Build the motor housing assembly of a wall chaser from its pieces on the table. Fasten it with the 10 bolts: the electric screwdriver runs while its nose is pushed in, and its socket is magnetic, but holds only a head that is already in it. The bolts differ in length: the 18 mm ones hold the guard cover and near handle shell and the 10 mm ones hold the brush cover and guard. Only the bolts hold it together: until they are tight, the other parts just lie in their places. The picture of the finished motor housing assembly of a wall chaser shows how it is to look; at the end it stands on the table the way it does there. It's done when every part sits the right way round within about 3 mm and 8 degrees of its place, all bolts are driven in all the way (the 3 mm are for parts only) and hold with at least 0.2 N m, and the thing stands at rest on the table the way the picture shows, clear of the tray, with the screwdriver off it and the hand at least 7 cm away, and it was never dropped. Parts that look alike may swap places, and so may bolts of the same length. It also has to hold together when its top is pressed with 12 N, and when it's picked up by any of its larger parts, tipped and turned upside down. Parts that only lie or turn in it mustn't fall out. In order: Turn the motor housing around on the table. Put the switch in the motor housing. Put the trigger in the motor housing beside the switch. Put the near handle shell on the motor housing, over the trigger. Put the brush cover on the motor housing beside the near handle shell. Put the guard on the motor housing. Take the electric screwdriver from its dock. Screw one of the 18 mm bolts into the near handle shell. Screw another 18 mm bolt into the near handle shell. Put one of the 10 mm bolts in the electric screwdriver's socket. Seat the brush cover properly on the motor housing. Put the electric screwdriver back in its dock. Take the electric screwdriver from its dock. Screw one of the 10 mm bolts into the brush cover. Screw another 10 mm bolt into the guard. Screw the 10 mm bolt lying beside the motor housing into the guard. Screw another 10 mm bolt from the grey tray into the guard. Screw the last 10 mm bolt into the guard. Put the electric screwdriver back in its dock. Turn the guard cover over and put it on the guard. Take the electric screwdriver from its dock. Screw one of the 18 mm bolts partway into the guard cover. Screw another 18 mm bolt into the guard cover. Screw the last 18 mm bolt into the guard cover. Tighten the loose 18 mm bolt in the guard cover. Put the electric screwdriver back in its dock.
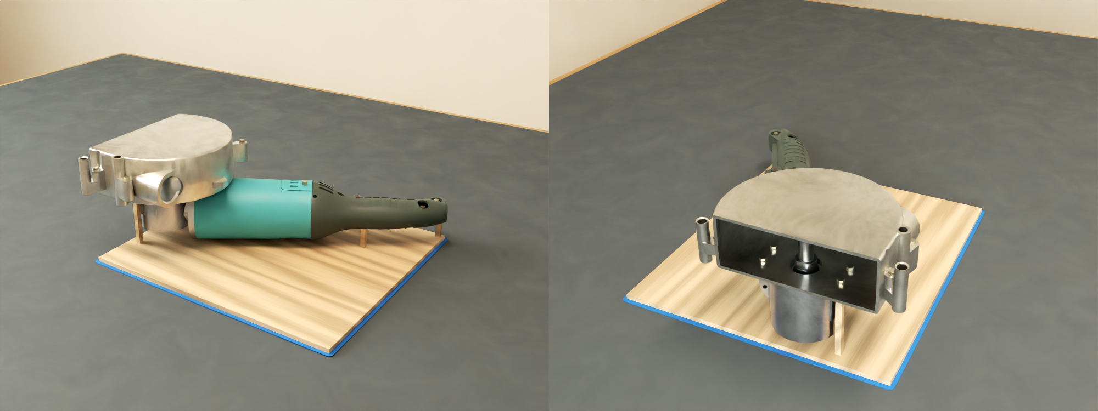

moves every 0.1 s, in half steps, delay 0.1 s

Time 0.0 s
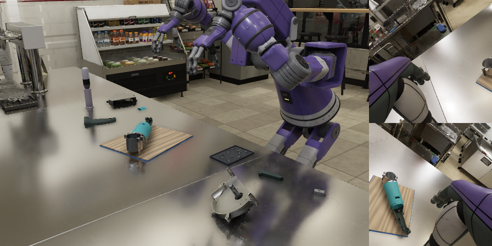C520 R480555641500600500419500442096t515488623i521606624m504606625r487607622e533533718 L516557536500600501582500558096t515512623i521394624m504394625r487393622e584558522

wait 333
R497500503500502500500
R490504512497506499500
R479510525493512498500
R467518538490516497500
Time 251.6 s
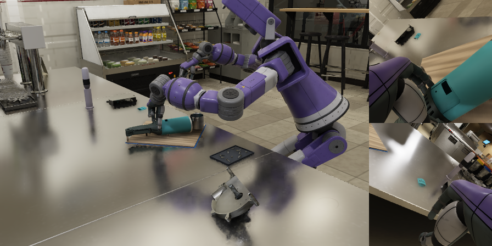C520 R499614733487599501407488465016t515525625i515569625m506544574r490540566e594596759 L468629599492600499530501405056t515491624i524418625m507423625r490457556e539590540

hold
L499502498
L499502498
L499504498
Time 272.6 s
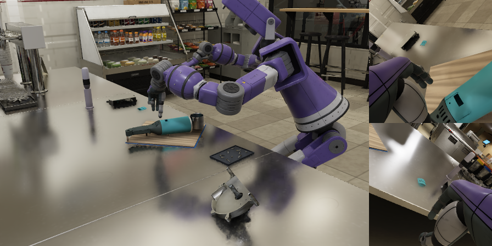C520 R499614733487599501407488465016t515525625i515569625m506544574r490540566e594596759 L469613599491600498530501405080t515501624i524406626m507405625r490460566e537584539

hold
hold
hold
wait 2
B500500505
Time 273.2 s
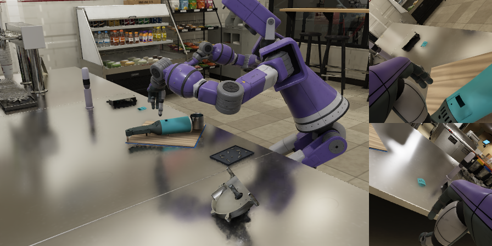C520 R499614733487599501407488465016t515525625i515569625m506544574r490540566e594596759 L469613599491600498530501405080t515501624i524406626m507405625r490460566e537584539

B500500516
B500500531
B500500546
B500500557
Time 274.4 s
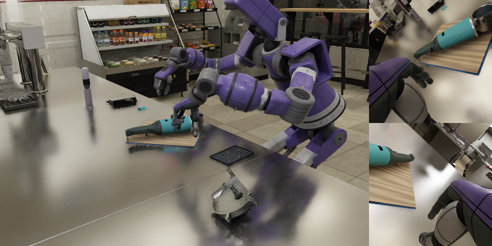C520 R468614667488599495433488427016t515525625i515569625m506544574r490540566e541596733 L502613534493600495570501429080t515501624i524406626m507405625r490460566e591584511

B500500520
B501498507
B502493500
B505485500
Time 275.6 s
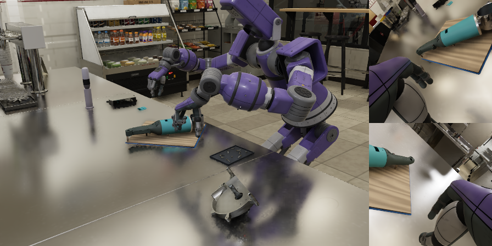C520 R462614668488599494436488424016t515525625i515569625m506544574r490540566e532596737 L501613536493600494573501431080t515501624i524406626m507405625r490460566e590584517

hold
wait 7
Rt500497500i500504501
Rt499486502i499516502
Rt500473501i500528501
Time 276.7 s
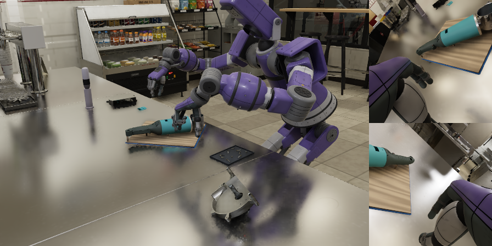C520 R462614668488599494436488424024t515520625i515575627m506544574r490540566e532596737 L501613536493600494573501431080t515501624i524406626m507405625r490460566e590584517

Rt500469498i500529498
Rt501477496i501520496
Rt500488497
hold
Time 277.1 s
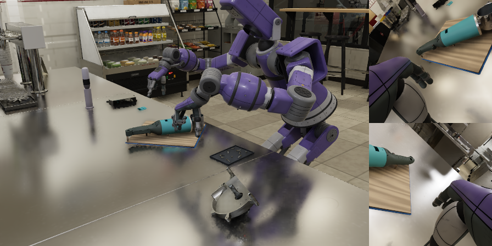C520 R462614668488599494436488424069t515489623i515604624m506544574r490540566e532596737 L501613536493600494573501431080t515501624i524406626m507405625r490460566e590584517

hold
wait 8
R496504506t500510501i500496501
R485514523501500497500t500515501i500490501
R470524541502500495500t500515498i500488500
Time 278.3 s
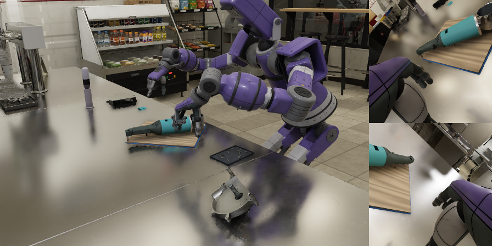C520 R461615669488599494436488424063t515494624i515600625m506544574r490540566e532596737 L501613536493600494573501431080t515501624i524406626m507405625r490460566e590584517

R459534556502500495500t500512492i500491499
R448542566504500492500t501513484i500491490
R443546572504500492500t501510486i501488482
R443544570504500492500t500504492i501490485
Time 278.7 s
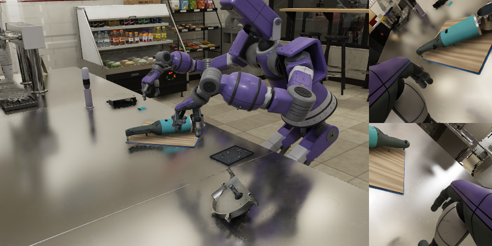C520 R451622682494600496436493424036t516513612i515584620m506544574r490540566e532596736 L501613536493600494573501431080t515501624i524406626m507405625r490460566e590584517

R446546573506500493500t500504497i500497493
R452542567504500494500t499500500i499501500
R462532554505500496500t500503500i500498500m500500499r500500499
R473520536504500499500t500507498i501492497m500500497r500500497
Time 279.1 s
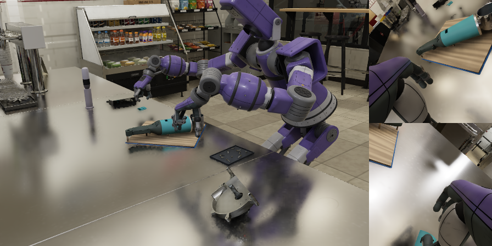C520 R440632697499600498436498424029t516517607i516578609m506544574r490540566e526597730 L501613536493600494573501431080t515501624i524406626m507405625r490460566e590584517

R487510517502500499500t501510497i502489496
Rt500499500i500501500m500500501r500500501
Rt500495501r500500503
hold
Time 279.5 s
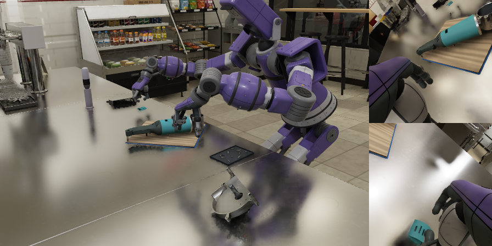C520 R438634700500600499436499423024t516520606i516574607m506544574r490540565e523597727 L501613536493600494573501431080t515501624i524406626m507405625r490460566e590584517

Rr500500501
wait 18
R500504500
R499524503
R499542503
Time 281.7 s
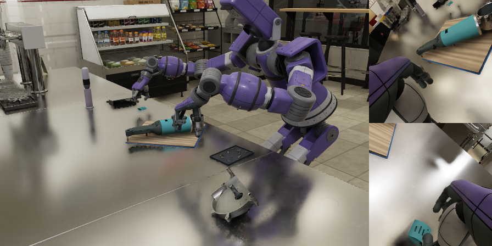C520 R438634700500600500436499424026t516518607i516576608m506544574r490540566e523597727 L501613536493600494573501431080t515501624i524406626m507405625r490460566e590584517

R499542503
R499534503502502499500
R499520503
R500510500
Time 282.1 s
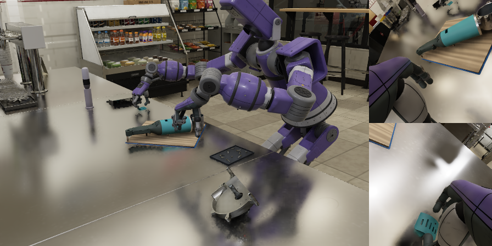C520 R437642701500600500435500424026t516518607i516576608m506544574r490540566e524599726 L500613536493600494573501431080t515501624i524406626m507405625r490460566e590584517

hold
R501502497
hold
hold
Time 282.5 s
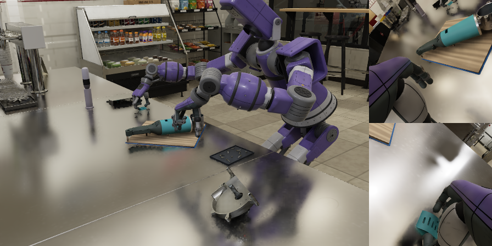C520 R438644701500600500435500424026t516518607i516576608m506544574r490540566e524600726 L501613536493600494573501431080t515501624i524406626m507405625r490460566e590584517

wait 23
Rt501505500i501495500
hold
Ri500495500
Ri500495500
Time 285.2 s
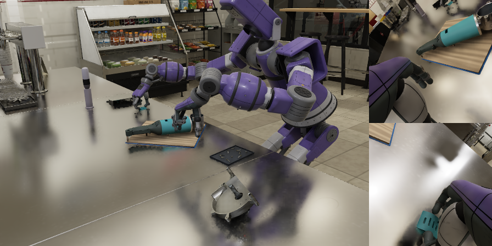C520 R438644701500600500435500424020t517522607i517571608m506544574r490540566e524600726 L501613536493600494573501431080t515501624i524406626m507405625r490460566e590584517

Ri501495500
Rt500502500i500499500
Rt499500499i500499499r500500499
Rt500503498i501497498m500500497r500500497
Rt500502499i501496499
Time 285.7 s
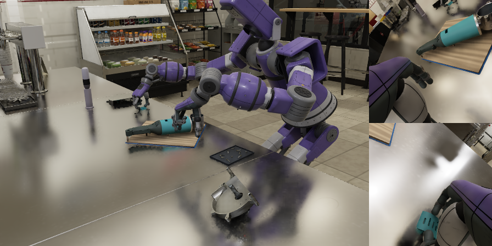C520 R438644701500600500435500424018t517523606i517568607m506544574r490540566e524600726 L501613536493600494573501431080t515501624i524406626m507405625r490460566e590584517

Rt500503499i500496499m500500497r500500497
Rm500500497r500500497
Rt500503499m500500497r500500497
Rm500500497r500500497
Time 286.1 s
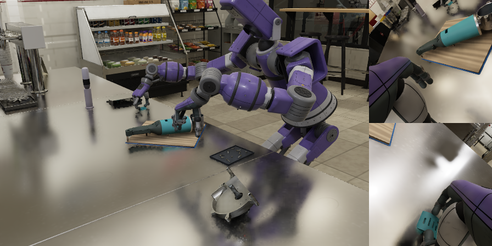C520 R438644701500600500435500424017t517524606i517568608m506544570r490541562e524600726 L501613536493600494573501431080t515501624i524406626m507405625r490460566e590584517

Ri501495499m500500497r500501498
hold
Rr500501499
hold
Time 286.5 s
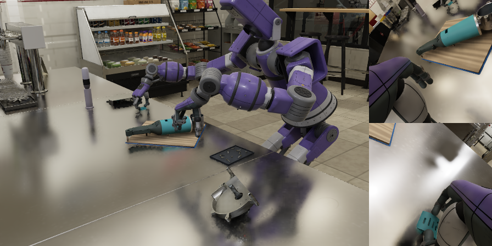C520 R438644701500600500435500424017t517524607i517568608m507544566r490541559e524600726 L501613536493600494573501431080t515501624i524406626m507405625r490460566e590584517

hold
hold
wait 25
Rt501503499
hold
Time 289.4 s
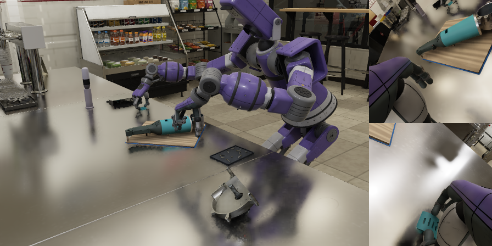C520 R438644701500600500435500424017t517524607i517568608m507544566r490542558e524600726 L501613536493600494573501431080t515501624i524406626m507405625r490460566e590584517

R498498501
R498486501
R500468500
R497444499
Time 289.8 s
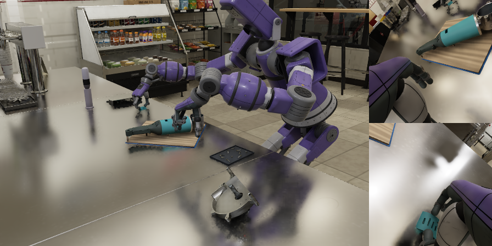C520 R437642701500600500435500424017t518524607i517568608m507544566r490542558e523599726 L500613536493600494573501431080t515501624i524406626m507405625r490460566e590584517

R497424499
R501408496
R510412479500504500500
R519436446503508501500
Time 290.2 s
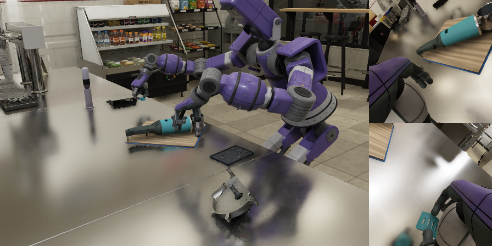C520 R437627700500600500435500424017t518524607i517568608m507544566r490542558e522594727 L500613536493600494573501431080t515501624i524406626m507405625r490460566e590584517

R527466418505512502500
R534486402505514502500
R538496401505516502500e503512497
R534500402505516502500
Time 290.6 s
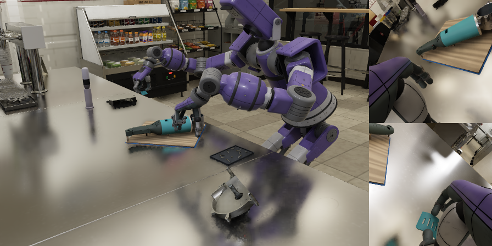C520 R444618682498600504428502431017t518524607i517568608m507544566r490542558e523595728 L501613536493600494573501431080t515501624i524406626m507405625r490460566e590584517

R533498403504514505500
R538496401504514505500t499503499
R541496402505516502500
R538498405505516502500
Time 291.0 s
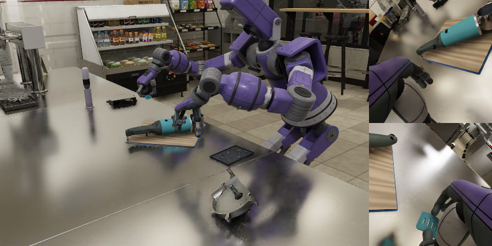C520 R451617663496600508421502439017t518524607i517568608m507544566r490542558e520598723 L500613536493600494573501431080t515501624i524406626m507405625r490460566e590584517

R537500403505516502500
R535500404505514502500
R536500401506514504500
R537500403508516504500
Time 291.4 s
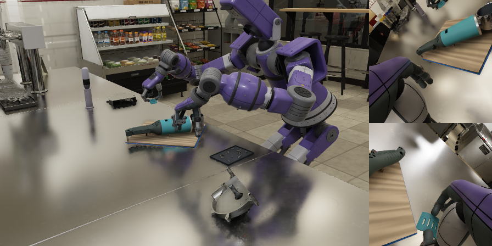C520 R460617640495599513413502450017t517524607i517568608m507544566r490542558e513602704 L501613536493600494573501431080t515501624i524406626m507405625r490460566e590584517

R539500403508516504500
R538500405506516504500
R536500406506514504500
R532502401506514504500e493488398
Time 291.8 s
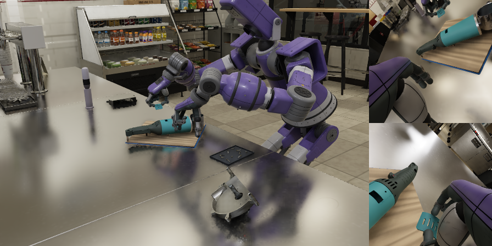C520 R468617622494598518408502460017t517524607i517568608m507544566r490542558e509603687 L501613536493600494573501431080t515501624i524406626m507405625r490460566e590584517

R530506402505514502500
R526516420505512502500e502484423
R519526446503508503500e501486455
R509526478
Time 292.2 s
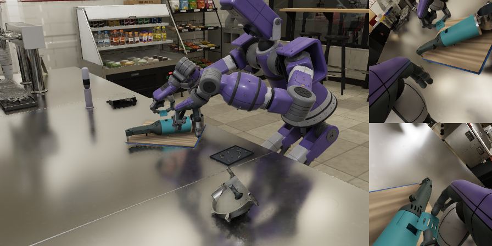C520 R474619602494597523405502470017t517524607i517567608m507544566r490542558e509601667 L501613536493600494573501431080t515501624i524406626m507405625r490460566e590584517

R502522495
R500514500
R500506500
R501504502
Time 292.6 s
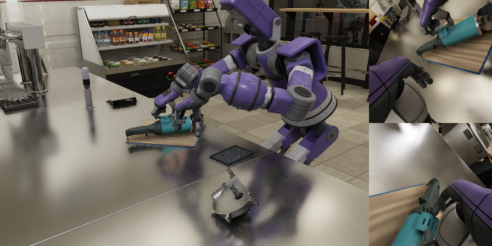C520 R476623599494597524404501471017t517524607i517567608m507544566r490542558e510601665 L500613536493600494573501431080t515501624i524406626m507405625r490460566e590584517

R499502503
hold
hold
Rt501503498
